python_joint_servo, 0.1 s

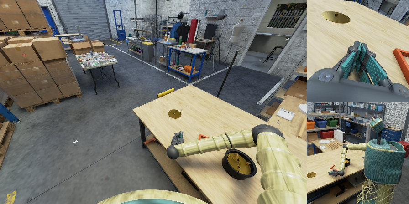R joints 73 40 61 117 -3 101 125, 694 -211 31, 84 -41 -35, -44 -90 0, 2. Torso joints 707. Base. Camera 137 2 808, 79 2 -61, 3 -100 0
arm.servo_j([1.269, 0.702, 1.057, 2.047, -0.061, 1.759, 2.183])
arm.gripper.move(0.002)
torso.move(0.707)
base.move(0.000, 0.000, 0.000)

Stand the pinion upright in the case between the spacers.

arm.servo_j([1.291, 0.725, 1.056, 2.078, -0.051, 1.729, 2.164])
arm.gripper.move(0.000)
